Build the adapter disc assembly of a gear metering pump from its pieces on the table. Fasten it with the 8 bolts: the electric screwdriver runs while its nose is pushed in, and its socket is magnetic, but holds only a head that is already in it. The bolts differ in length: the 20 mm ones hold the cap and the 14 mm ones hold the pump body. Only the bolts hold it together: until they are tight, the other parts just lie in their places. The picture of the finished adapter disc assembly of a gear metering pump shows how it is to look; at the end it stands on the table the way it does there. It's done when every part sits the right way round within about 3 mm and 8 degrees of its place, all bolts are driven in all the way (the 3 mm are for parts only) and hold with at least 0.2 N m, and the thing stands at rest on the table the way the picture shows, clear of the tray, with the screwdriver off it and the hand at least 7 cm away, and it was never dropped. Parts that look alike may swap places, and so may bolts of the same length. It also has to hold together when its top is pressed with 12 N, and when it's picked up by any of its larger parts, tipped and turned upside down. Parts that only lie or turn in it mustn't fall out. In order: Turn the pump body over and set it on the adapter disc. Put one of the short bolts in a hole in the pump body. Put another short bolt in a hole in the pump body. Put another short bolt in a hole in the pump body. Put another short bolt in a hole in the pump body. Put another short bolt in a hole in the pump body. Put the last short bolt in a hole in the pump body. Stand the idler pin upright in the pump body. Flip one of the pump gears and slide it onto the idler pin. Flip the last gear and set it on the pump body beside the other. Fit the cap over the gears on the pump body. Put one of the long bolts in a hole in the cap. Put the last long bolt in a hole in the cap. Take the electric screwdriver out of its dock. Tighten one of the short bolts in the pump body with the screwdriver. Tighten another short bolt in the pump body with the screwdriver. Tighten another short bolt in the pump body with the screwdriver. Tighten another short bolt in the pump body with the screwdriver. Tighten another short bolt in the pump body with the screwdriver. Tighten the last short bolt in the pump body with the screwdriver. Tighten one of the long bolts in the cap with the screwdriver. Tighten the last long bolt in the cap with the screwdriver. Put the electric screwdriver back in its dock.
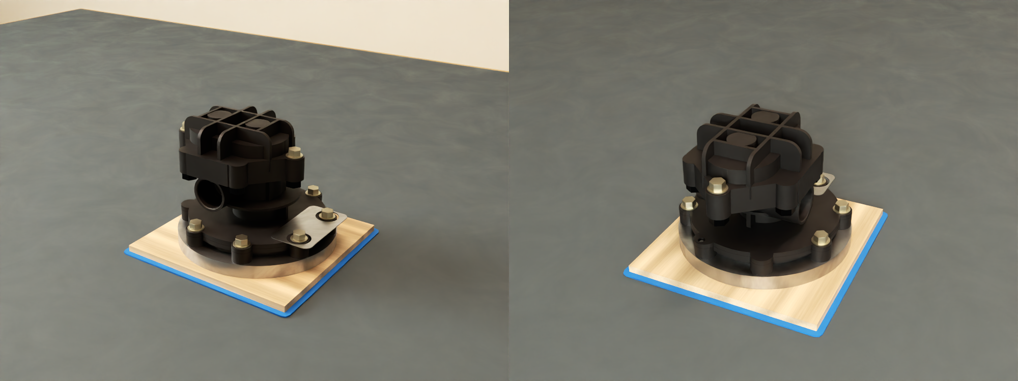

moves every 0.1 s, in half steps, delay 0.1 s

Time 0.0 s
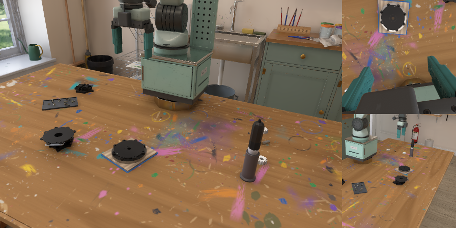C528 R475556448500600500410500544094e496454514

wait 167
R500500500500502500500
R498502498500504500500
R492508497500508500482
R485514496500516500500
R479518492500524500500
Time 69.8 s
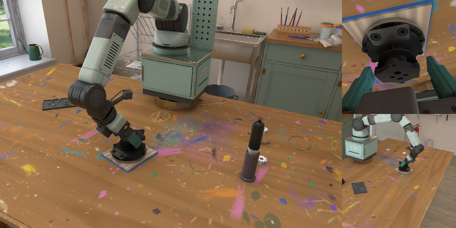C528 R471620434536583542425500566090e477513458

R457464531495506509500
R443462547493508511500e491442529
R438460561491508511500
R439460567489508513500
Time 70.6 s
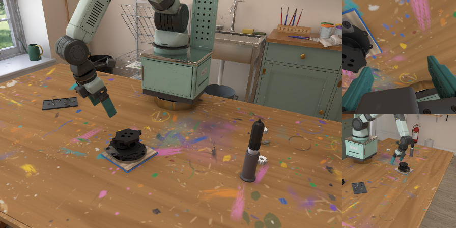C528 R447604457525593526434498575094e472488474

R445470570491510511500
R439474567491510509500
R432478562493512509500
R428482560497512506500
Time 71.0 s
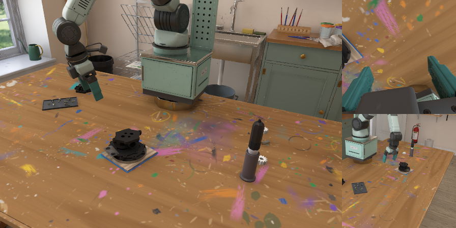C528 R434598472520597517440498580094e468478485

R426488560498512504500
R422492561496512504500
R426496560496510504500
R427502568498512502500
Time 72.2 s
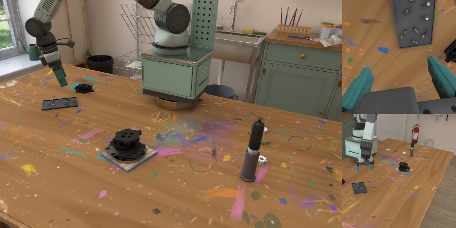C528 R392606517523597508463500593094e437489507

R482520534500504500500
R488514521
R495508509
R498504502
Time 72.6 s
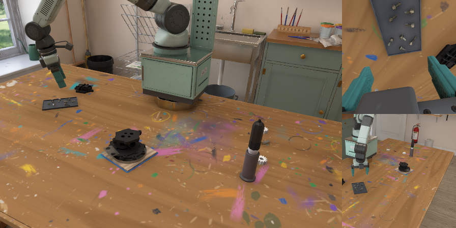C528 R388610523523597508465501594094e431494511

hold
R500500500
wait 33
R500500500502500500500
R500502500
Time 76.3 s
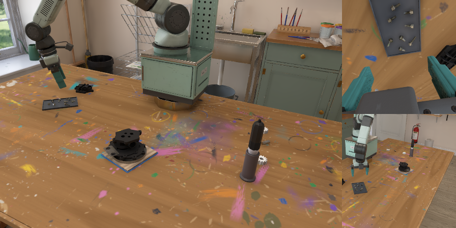C528 R388610523523597508465500594094e431495511

R500504498504496498460
R500508498508490495460
R502510498511484493460
R504512496515480490460
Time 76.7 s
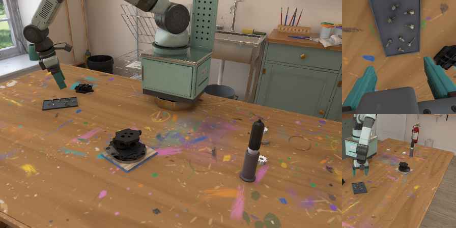C528 R388612523525596514461497592074e431497509

R503514494519476488460
R504514496519476486468
R504516496519476486500
R503516494520474484500
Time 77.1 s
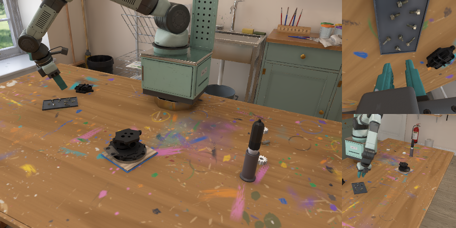C528 R389615522530590531444490583021e430504501

R503514494518476482500
R503514494518476480500
R503514494518478480500
R503516492518478480500
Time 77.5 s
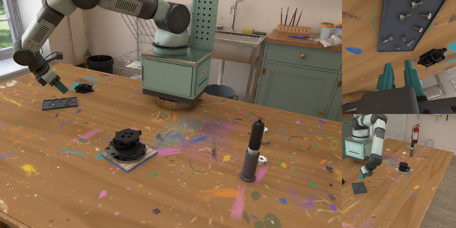C528 R390618520534580549429488569021e430514494

R503516492518478478500
R503516492517480476500
R501516494516482478500
R501518494514484478500
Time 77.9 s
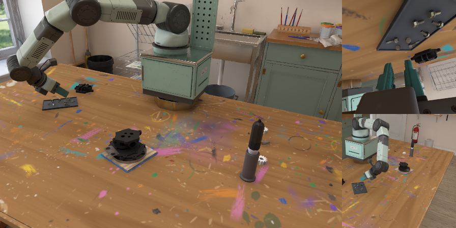C528 R390621519538567564417493556021e430527490

R501518494512488483500
R502520496509492487500
R500516498505494491500
R500512500
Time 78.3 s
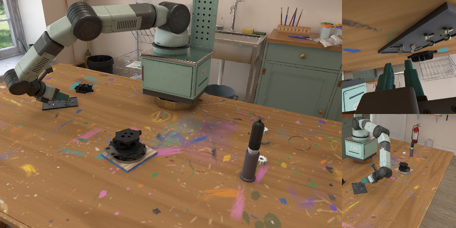C528 R391625518540557572412499548021e429539489

R500508498
hold
hold
hold
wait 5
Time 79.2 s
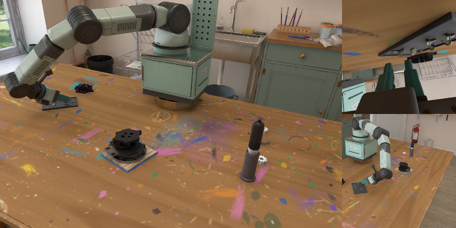C528 R390626517539556573412500548021e429542489

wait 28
R500500502
R503500508
R508500515500500500497
R513502527500498500507
R516502536
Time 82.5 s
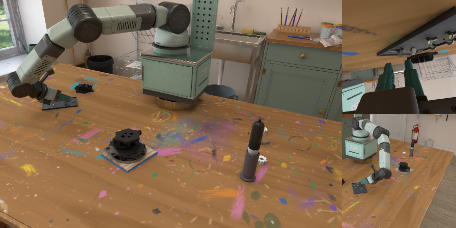C528 R392627520539556573412500548018e429541489

R517506540500498500500e504482496
R516512534
R511516523
R505518511
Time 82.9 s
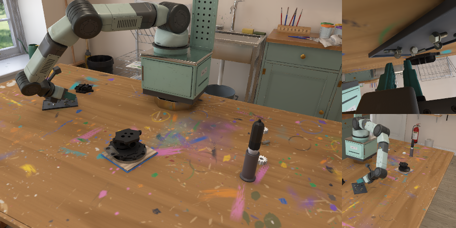C528 R395629528539556574411500546018e430537488

R502516504
R500512500
hold
R500502500
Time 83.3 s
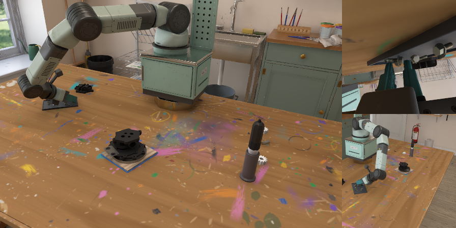C528 R395632529538556574411500546018e429540489

hold
R498500500500500500482
hold
R500500500
hold
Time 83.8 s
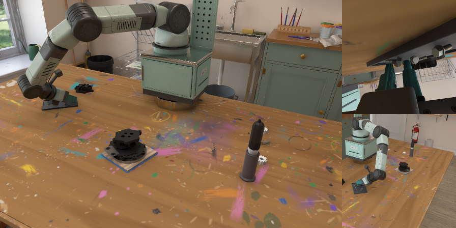C528 R395632529538556574411500546011e429540489

hold
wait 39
R500496502
R500490498498498500500
R501484492496496498500
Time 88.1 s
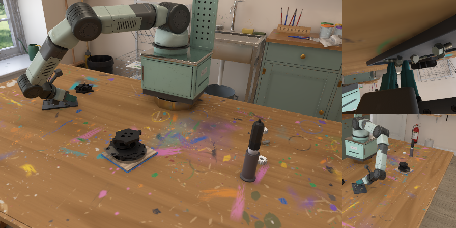C528 R395631529538556574411500546011e429540489

R506480479490494497500
R509478469485494494500
R511478457479490492500
R516482444475486491500
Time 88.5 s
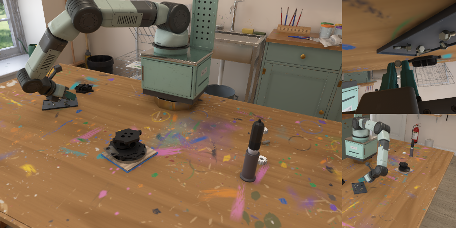C528 R397627524537561570409507542011e430533488

R519484436471484491500
R521484433471482491500
R519486436471482491500
R521486437471480491500
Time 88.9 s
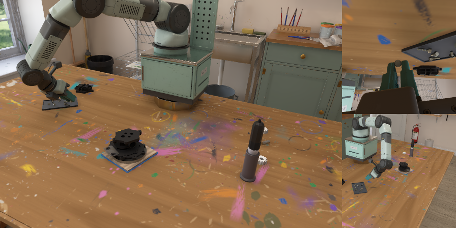C528 R400624512533571562406519529011e434520486

R521488437469480493500
R523488435469478495500
R525486437471478495500
R525484439473478495500
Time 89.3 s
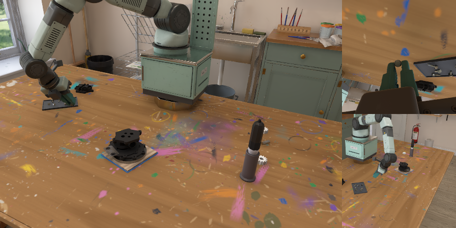C528 R405621497528582549404528508011e437509487

R525484437472476497500
R527486437472476497500
R529488438474476497500
R531488438476474499500
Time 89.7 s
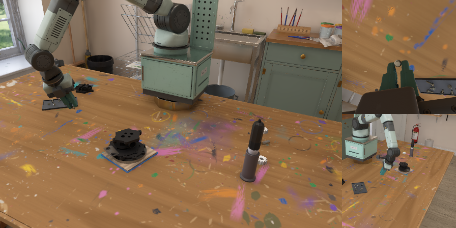C528 R412617482523591534406530481011e441500489

R537490436478472498500
R543496433480472498500
R551500430479470496500
R553500430481470496500
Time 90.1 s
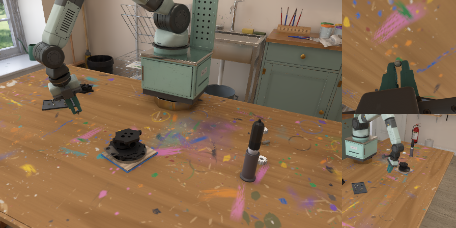C528 R421616468518596522413526457011e445494489

R555500432484468498500
R557500431484468498500e528492479
R559500433484468498500
R561500435484468500500
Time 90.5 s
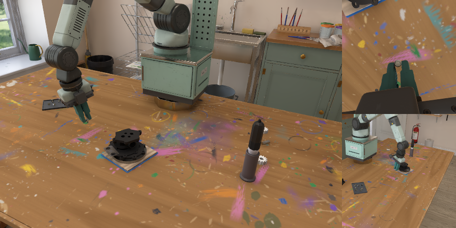C528 R433616452515598514427521434011e450493485

R558502439484470500500
R552504444484470498500
R548506446484468498500
R543508451484470498500
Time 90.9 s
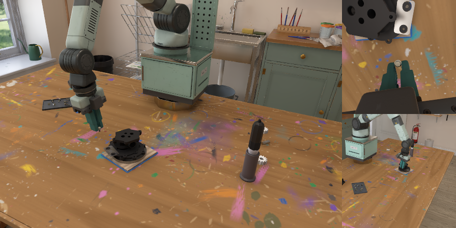C528 R446616439514599505446512417011e454492481

R540512457484472498500
R533518466486476498500
R529522471488480497500
R526524477492488497500
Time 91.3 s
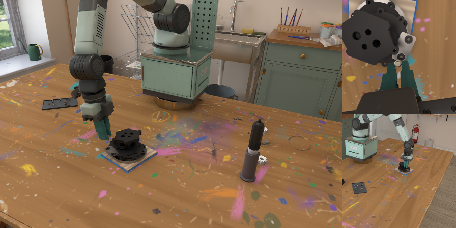C528 R454620430515599497464503407011e455495479

R521522486496492498500
R513520493
R508516497
R504510500498500500500
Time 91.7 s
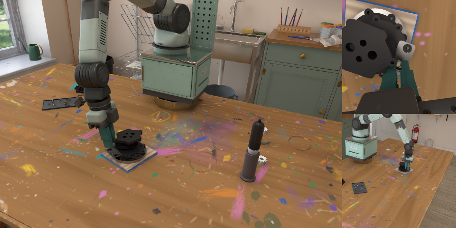C528 R458624428516599495469501405011e454499477

hold
R500502500
hold
hold
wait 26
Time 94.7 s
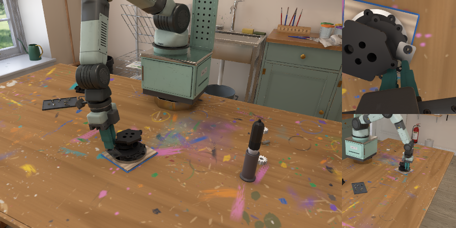C528 R458625428516599494469500405011e454500476

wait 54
R500500500
R496496500
R492490503
R489482505
R483476512502502500500
R478474519504506500500
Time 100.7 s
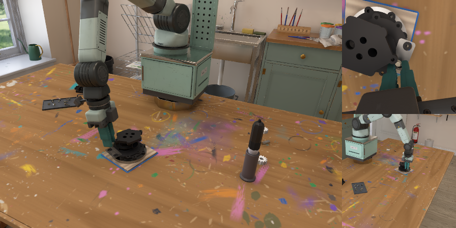C528 R457623428516599494469500405011e454498478

R471476527508512497500
R468482538512516497500
R461492551516522498500
R460502557518528498500
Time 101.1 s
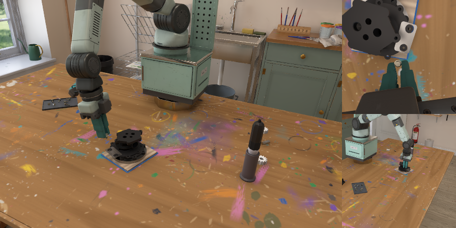C528 R451618434517599498461505408011e451494482

R461508563518530498500
R461508565520528498500
R463506566520528498500
R463506568520530500500
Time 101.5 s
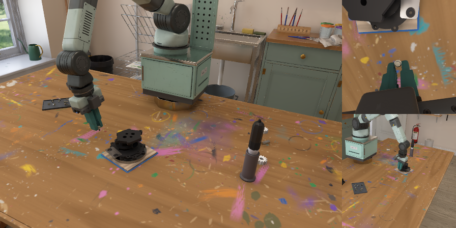C528 R442619447519598508443518420011e448494485

R467506568520530502500
R471506566522528502500
R469506566523530504500
R469504564521528504500
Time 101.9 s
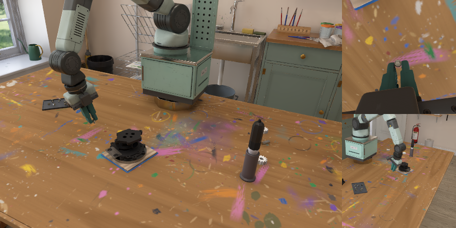C528 R434620462522596519427529439011e446495487

R471504564521528504500
R471506566523528506500
R471506564521528506500
R466504560521528506500
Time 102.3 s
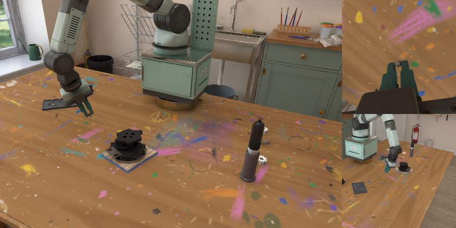C528 R428621477524593529414534462011e444497488

R462502558523528506500
R462500555523526508500e493520493
R462498556521526508500
R462498555521524508500
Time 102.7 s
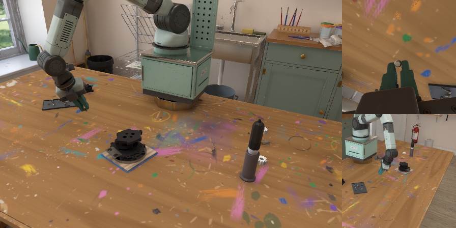C528 R420622490527588538407534486011e442500488

R462502555523524508500
R464504554525524507500
R466504554527522507500
R468504554527520507500
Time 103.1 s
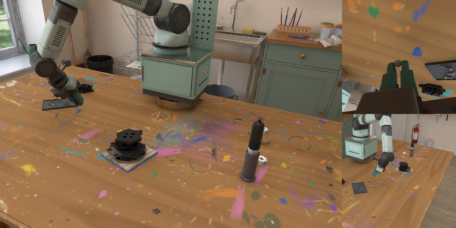C528 R411622502530583548405529510011e438507488

R469506552529520507500
R468508554531520507500
R470508554529518507500
R470510556529516509500
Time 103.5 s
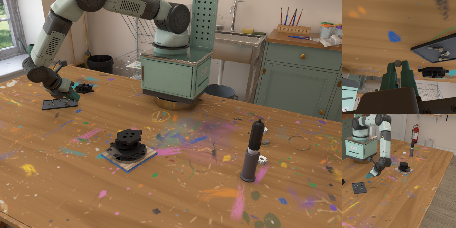C528 R404623513535572560407520530011e435517487

R471512551529514509500
R477512547527512507500
R482514536521510506500
R487518526515506504500
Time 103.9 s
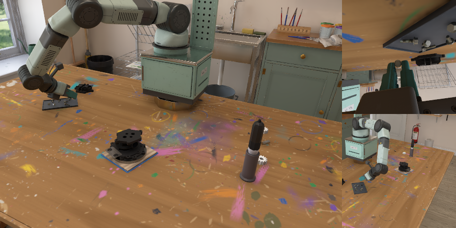C528 R398626525538560570410506544011e431530487

R492520517508504503500
R495520509504502502500
R498518502
R500512500
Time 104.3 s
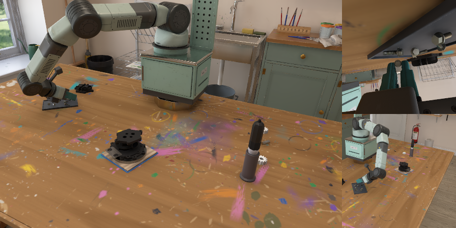C528 R396630529540556573412500548011e429538489

R500506500
R500504500
hold
hold
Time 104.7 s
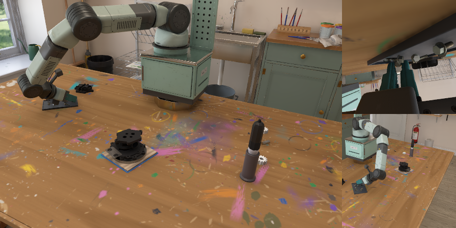C528 R396631529539556573412500548011e429540489

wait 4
R500500500500500500514
R500500500500500500506
hold
hold
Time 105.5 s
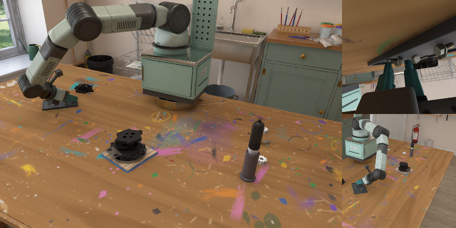C528 R396632529539556573412500548022e429540489

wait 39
R500498500
R500496498
R500492498
R504484496
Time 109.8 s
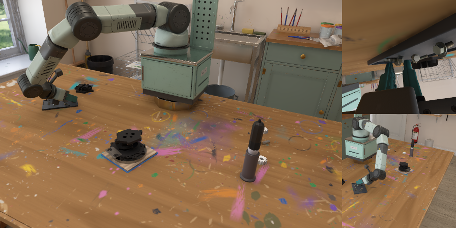C528 R396631529539556573412500548017e429539489

R509476491498500502540
R518470478495502507540
R528468463491504509540e527442473
R542474447487504511540
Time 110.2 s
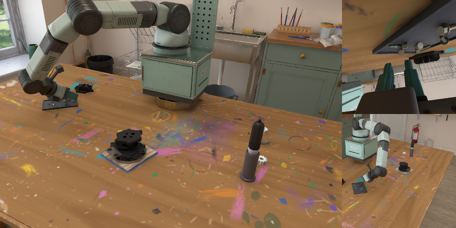C528 R398626526538558572412499548028e431532487

R555478436485504514540
R562480427484506516537
R566482420482506516500
R564484421481506514500
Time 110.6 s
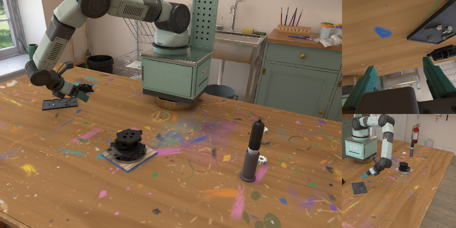C528 R409621513534569563414495551086e441517480

R565482418481506514500
R566484422482508516500
R566486422482508516500
R566486420481508514500
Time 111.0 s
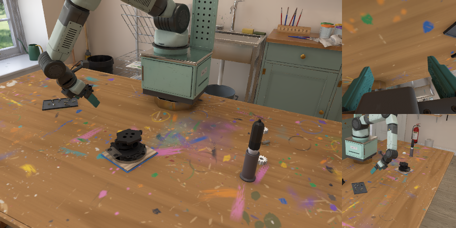C528 R424618495528581551418492556094e453503475

R565484418479508514500
R560482421481508514500
R560480419481508514500
R564482421479506512500e562462497
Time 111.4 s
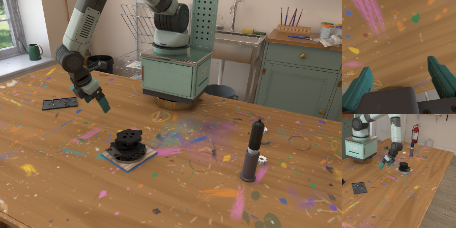C528 R438614478520590538422492562094e466492474

R566482424479508512500
R566482420479508514500
R563484419479508514500
R563482419479508512500
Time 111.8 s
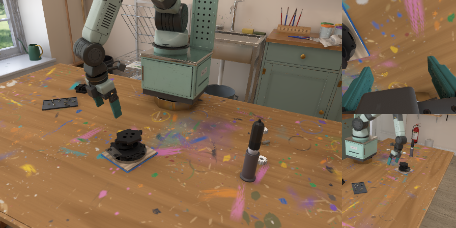C528 R452610461512597522426494567094e479484473

R564482421481508510500
R561486429481508510500
R552492438483506510500
R537496454487504507500
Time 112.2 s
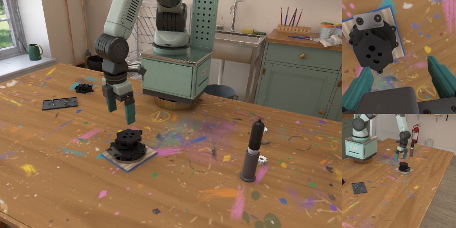C528 R466607444504600507431497573094e492480474

R525502467490504503500
R512504483
R503506494498500502500
hold
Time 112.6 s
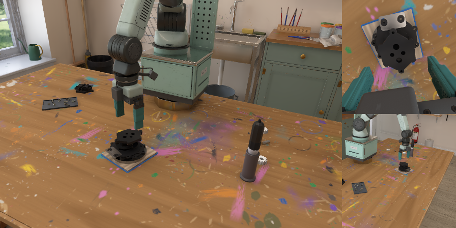C528 R472607436501600500433500575094e497480473

R500502500500500500500
hold
hold
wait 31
R498504500
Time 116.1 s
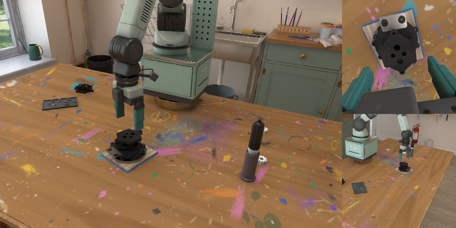C528 R472607436500600500433500575094e497480473

R498510498
R495520494
R493532493
R493542493
